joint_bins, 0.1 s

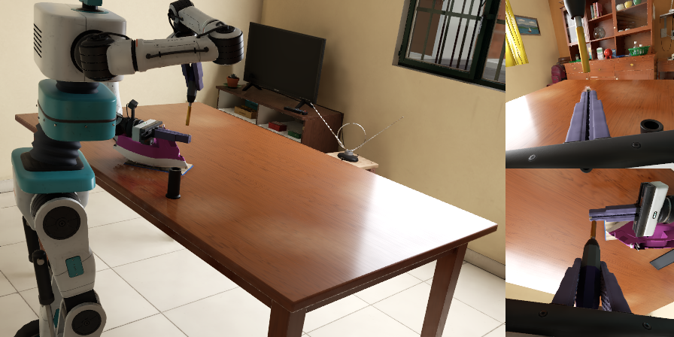R joints 101 19 -79 114 -97 84 -118, 415 50 346, 34 29 -89, -57 82 5, 29. L joints 55 51 -122 119 -81 -57 -51, 403 49 164, 73 -68 0, -68 -73 0, 2. Torso joints 403. Base. Camera -276 -1712 726, 44 84 -32, 89 -43 12

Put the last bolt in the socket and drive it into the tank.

128 127 127 127 127 128 124 38 128 128 128 128 128 128 128 0 128 128 128 128
